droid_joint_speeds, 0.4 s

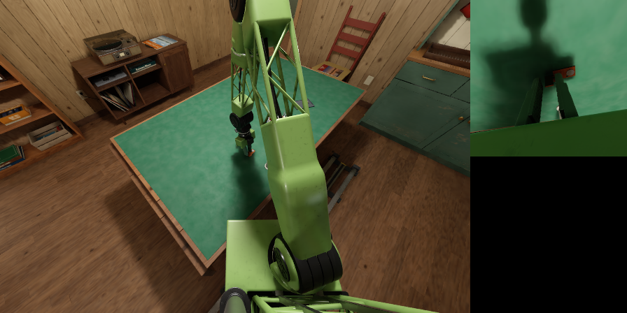R joints -16 45 131 -25 18 -6, 593 117 14, -17 -19 -97, 74 -67 0, 24. Torso joints 631. Base. Head 0 54. Camera 13 195 783, 59 0 -81, 0 -100 0

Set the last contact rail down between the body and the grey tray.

[0.00, 0.00, 0.00, 0.00, 0.00, 0.00, 1.00, 0.000, 0.000, 0.000, 0.000, 0.00, 0.00]
